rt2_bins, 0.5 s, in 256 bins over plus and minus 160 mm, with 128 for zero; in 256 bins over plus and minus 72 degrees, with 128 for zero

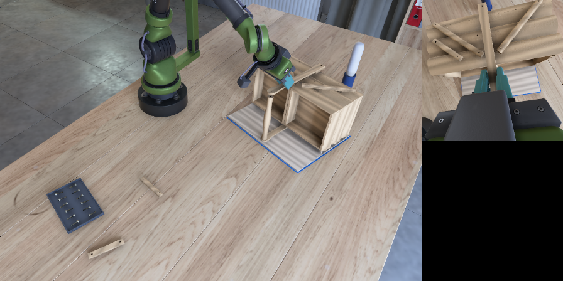R 399 82 960, 18 59 -79, 96 -29 0, 17. Camera 708 -728 1533, -41 59 -69, 82 57 1

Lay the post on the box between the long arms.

0 129 129 123 128 128 128 222
